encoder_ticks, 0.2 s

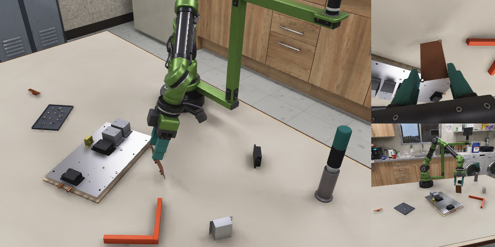R joints -61 23 -16 107 -29 56 72, 330 265 112, 26 -14 -95, 51 86 1, 52. Camera 781 890 757, -54 -60 -59, -74 67 0
1358,2309,1865,3260,1717,2680,2865,52

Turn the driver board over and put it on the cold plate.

1308,2317,1883,3283,1552,2690,3040,47
